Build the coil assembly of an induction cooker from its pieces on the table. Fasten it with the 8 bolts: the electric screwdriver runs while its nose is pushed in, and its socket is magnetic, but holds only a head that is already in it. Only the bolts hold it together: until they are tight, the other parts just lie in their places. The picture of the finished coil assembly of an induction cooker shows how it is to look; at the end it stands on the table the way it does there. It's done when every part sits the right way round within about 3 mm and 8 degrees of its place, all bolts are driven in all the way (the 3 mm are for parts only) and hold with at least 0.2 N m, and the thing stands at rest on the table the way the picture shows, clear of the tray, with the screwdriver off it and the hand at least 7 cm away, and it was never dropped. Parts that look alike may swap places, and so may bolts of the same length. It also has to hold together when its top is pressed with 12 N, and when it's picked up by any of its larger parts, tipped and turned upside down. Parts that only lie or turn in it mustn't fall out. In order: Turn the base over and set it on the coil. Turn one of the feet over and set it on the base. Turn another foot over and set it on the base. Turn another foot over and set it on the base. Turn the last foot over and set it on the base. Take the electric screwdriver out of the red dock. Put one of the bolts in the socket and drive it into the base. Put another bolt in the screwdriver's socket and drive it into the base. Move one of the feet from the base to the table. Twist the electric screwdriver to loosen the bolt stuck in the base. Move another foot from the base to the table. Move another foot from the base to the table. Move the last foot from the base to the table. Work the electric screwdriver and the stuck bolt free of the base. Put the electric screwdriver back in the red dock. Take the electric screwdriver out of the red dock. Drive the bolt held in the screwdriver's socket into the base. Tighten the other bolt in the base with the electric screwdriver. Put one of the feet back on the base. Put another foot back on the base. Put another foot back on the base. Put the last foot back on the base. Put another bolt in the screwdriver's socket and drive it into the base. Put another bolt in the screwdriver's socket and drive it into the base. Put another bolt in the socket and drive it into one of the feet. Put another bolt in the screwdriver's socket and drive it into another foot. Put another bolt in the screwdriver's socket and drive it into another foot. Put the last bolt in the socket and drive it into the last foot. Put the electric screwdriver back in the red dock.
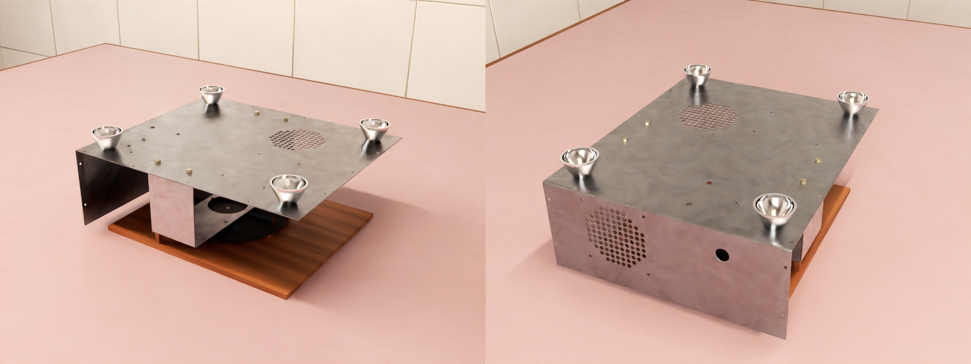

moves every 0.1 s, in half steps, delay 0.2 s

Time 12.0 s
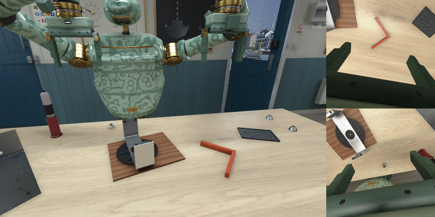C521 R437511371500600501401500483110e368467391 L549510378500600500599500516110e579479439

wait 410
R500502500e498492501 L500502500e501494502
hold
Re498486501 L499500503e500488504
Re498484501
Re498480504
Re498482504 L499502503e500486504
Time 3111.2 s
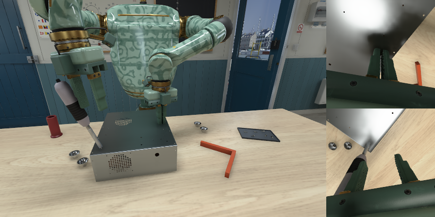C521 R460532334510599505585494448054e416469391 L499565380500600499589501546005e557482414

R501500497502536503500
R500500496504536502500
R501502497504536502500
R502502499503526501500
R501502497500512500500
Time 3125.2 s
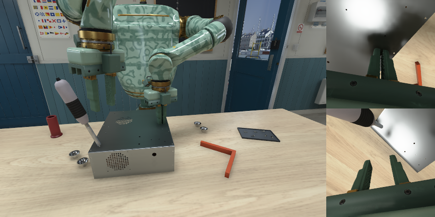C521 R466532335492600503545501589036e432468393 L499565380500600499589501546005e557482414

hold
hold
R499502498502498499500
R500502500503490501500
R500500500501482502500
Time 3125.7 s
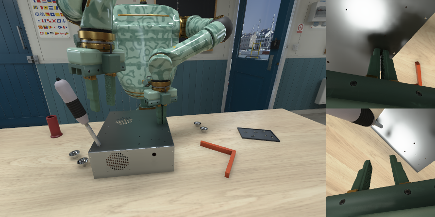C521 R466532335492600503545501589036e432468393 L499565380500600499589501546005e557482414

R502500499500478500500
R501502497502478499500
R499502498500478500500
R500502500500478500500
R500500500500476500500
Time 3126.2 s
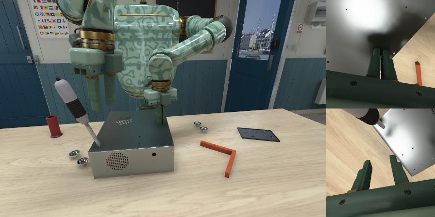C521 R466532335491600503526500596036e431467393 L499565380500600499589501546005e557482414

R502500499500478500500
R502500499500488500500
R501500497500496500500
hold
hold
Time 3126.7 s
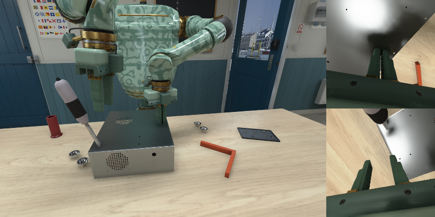C521 R466532335491600501512500599036e429466393 L499565380500600499589501546005e557482414

R500502500
hold
hold
hold
hold
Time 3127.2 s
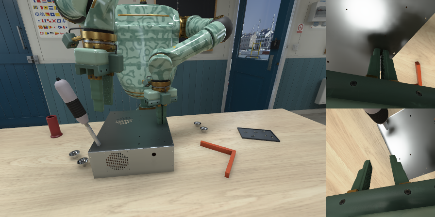C521 R466532336491600501512500599036e429466393 L499565380500600499589501546005e557482414

hold
hold
R501500497500494500500
R502500499500486500500
R500500500500480500500
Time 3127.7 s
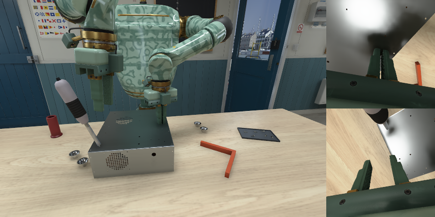C521 R466532335491600501511500599036e429466393 L499565380500600499589501546005e557482414

R499502503502478499500
R499504503503478501500
R501504502501478502500
R501502502500478500500
R500500500500478500500
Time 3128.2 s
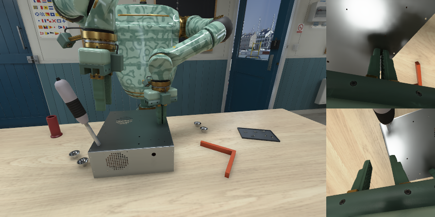C521 R466532336490600499489500599036e427465392 L499565380500600499589501546005e557482414

R500500500500482500500
hold
hold
hold
hold
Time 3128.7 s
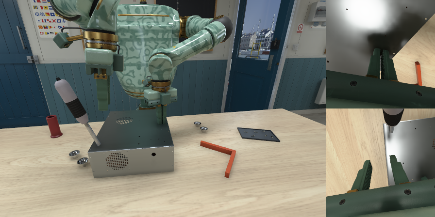C521 R466532337491600498477500597036e425464392 L499565380500600499589501546005e557482414

hold
hold
hold
hold
hold
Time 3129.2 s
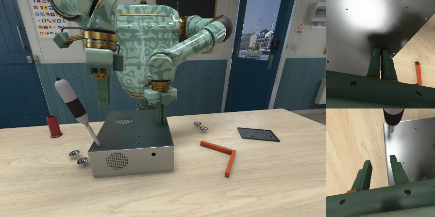C521 R466532337491600498478500597036e425464392 L499565380500600499589501546005e557482414

hold
R499502498500496500500
R500502500500488500500
R500500500500480500500
R502500499500478500500
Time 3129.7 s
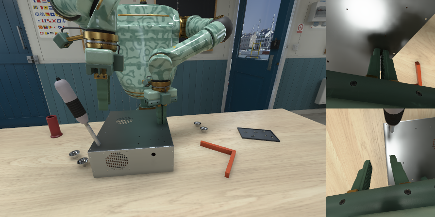C521 R466532337491600498475500597036e425464392 L499565380500600499589501546005e557482414

R500500500502478499500
R498500501502478499500
R498500501500478500500
R500502500500478500500
R500502500500480500500
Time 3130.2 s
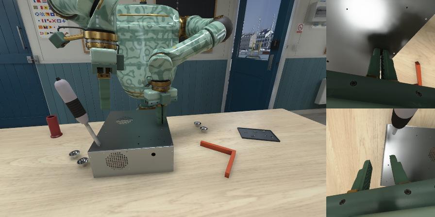C521 R466532338492600496455500589036e422463392 L499565380500600499589501546005e557482414

R499502498
R499502498500498500500
R501502497
hold
hold
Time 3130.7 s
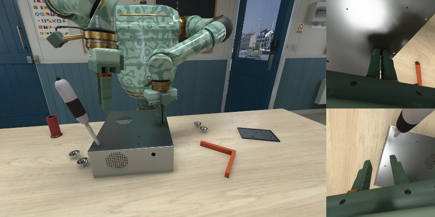C521 R466532338493600495445500584036e421463392 L499565380500600499589501546005e557482414

hold
hold
hold
hold
hold
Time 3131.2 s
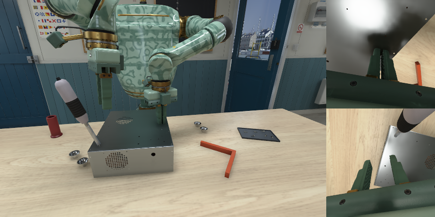C521 R466532338493600495445500584036e421463392 L499565380500600499589501546005e557482414

hold
R499502498500492500500
R497500499500484500500
R497500499500480500500
R499500498501478502500
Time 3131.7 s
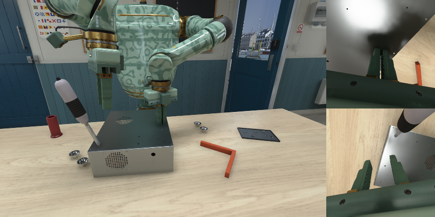C521 R466532338493600494442500581036e420463392 L499565380500600499589501546005e557482414

R500500500501476502500
R499500503502476499500
R498502501502478499500
R497500499500478500500
R499500498500484500500
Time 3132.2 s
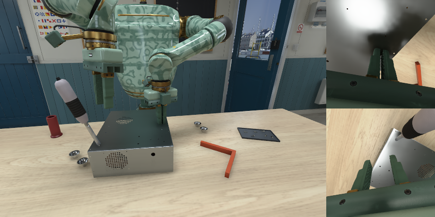C521 R465532338494600493426500567036e418462392 L499565380500600499589501546005e557482414

hold
hold
R502502499
hold
hold
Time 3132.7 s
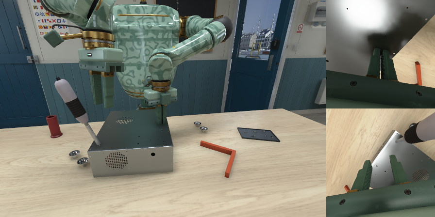C521 R465532338495600493420500560036e418462392 L499565380500600499589501546005e557482414

hold
hold
hold
hold
hold
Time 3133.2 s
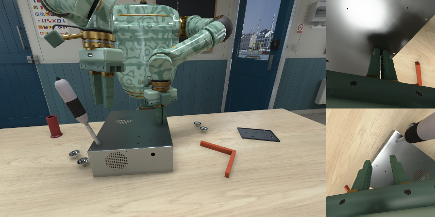C521 R465532338495600493420500560036e418462392 L499565380500600499589501546005e557482414

R499502498500498500500
R499502498500490500500
R497500499500482500500
R498500501500478500500
R500502500500478500500
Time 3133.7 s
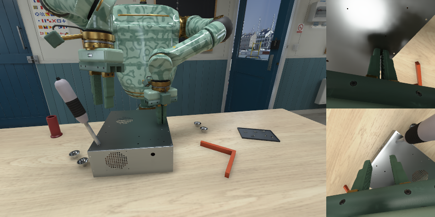C521 R464532339495600492416500554036e417461392 L499565380500600499589501546005e557482414

R500502500500478500500
R498502501500478500500
R497500499500478500500
R499500498501480502500
R500502500501488502500
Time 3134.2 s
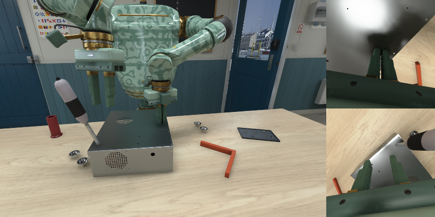C521 R464532339497600491406500534036e414461392 L499565380500600499589501546005e557482414

hold
hold
hold
hold
hold
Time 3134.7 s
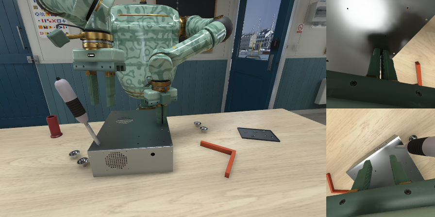C521 R464532339497600491404500529036e414461392 L499565380500600499589501546005e557482414

hold
hold
hold
hold
R501500497500498500500
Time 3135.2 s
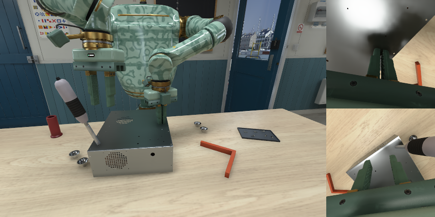C521 R464532339497600491404500529036e414461392 L499565380500600499589501546005e557482414

R499500498500490500500
R499500498502482499500
R499500498502478499500
R496502498500478500500
R496502498500478500500
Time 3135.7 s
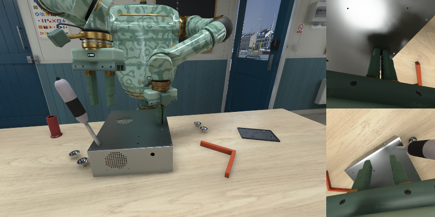C521 R464532339498600491402500520036e413461392 L499565380500600499589501546005e557482414

R498500497500478500500
R499500498500478500500
R499502498500478500500
R499502498500486500500
hold
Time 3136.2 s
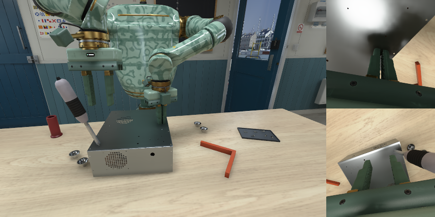C521 R463532339500600491400500499036e411460392 L499565380500600499589501546005e557482414

hold
hold
hold
hold
hold
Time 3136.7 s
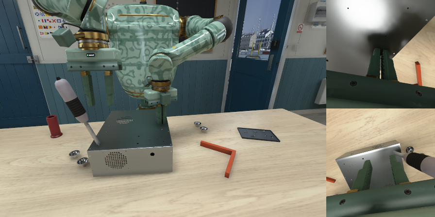C521 R463532339501600491400500495036e411460392 L499565380500600499589501546005e557482414

hold
hold
hold
hold
hold
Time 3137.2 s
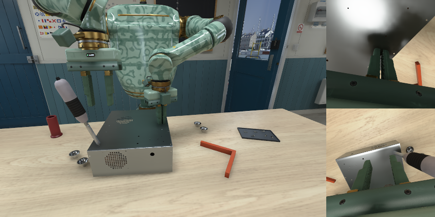C521 R463532339501600491400500495036e411460392 L499565380500600499589501546005e557482414

hold
hold
hold
hold
hold
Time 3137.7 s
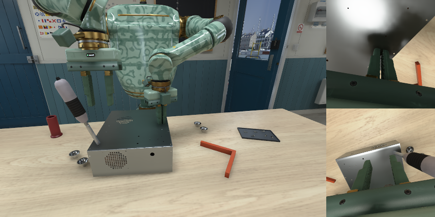C521 R463532339501600491400500495036e411460392 L499565380500600499589501546005e557482414

hold
hold
hold
hold
hold
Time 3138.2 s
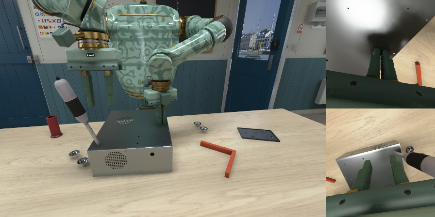C521 R463532339501600491400500495036e411460392 L499565380500600499589501546005e557482414

hold
hold
hold
hold
hold
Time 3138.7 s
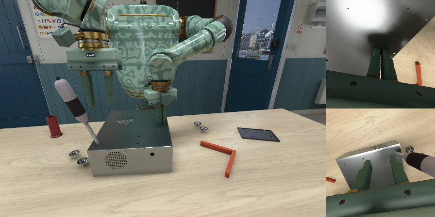C521 R463532339501600491400500495036e411460392 L499565380500600499589501546005e557482414

hold
hold
hold
hold
hold
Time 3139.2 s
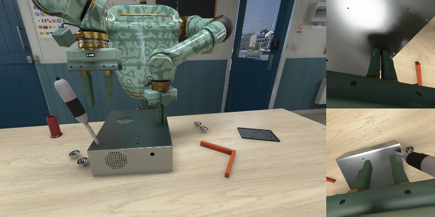C521 R463532339501600491400500495036e411460392 L499565380500600499589501546005e557482414

hold
hold
hold
hold
hold
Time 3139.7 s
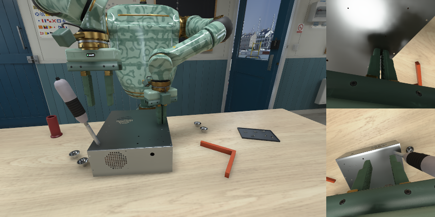C521 R463532339501600491400500495036e411460392 L499565380500600499589501546005e557482414

hold
hold
hold
hold
hold
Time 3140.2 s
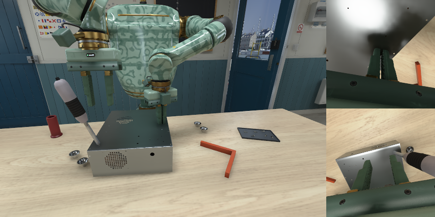C521 R463532339501600491400500495036e411460392 L499565380500600499589501546005e557482414

hold
hold
hold
hold
hold
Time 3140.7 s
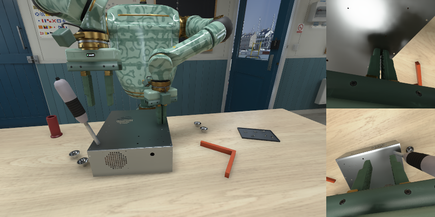C521 R463532339501600491400500495036e411460392 L499565380500600499589501546005e557482414

hold
hold
hold
hold
hold
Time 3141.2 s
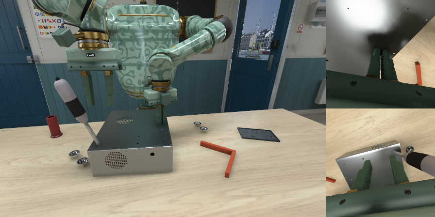C521 R463532339501600491400500495036e411460392 L499565380500600499589501546005e557482414

hold
hold
hold
hold
hold
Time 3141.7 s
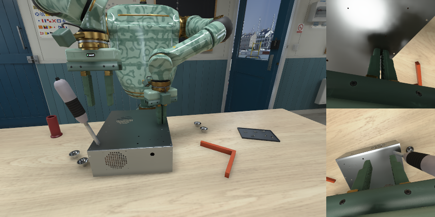C521 R463532339501600491400500495036e411460392 L499565380500600499589501546005e557482414

hold
hold
hold
hold
hold
